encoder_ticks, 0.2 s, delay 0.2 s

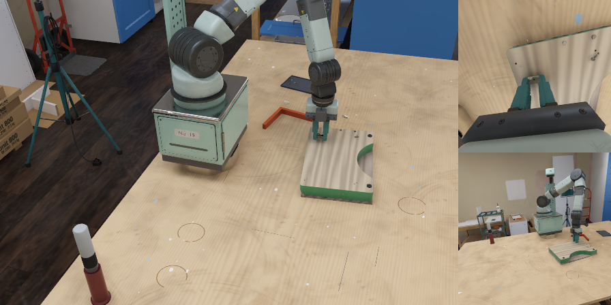R joints -56 55 -34 126 81 27 39, 330 137 818, 0 0 -100, 99 10 0, 20. Camera 557 -1236 1749, -30 76 -58, 94 34 -5
1416,2669,1667,3478,2965,2360,2492,20

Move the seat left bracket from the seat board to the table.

1381,2620,1618,3494,2879,2387,2566,0
